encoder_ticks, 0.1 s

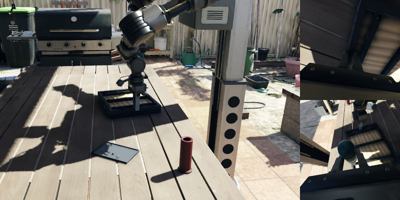R joints 78 45 -122 119 -16 6 -132, 351 -105 195, -16 76 -63, 98 21 0, 36. L joints 66 23 -112 102 -63 -28 2, 383 166 45, -1 0 -100, 25 -97 0, 13. Torso joints 861. Base. Camera 453 1439 543, -10 -93 -34, -99 10 2
2930,2560,661,3399,1864,2118,551,36,2799,2308,771,3211,1334,1733,2065,13,861,0,0,2048

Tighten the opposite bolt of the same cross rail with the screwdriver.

2934,2565,664,3411,1862,2108,561,0,2801,2308,771,3215,1331,1731,2070,0,861,0,0,2048
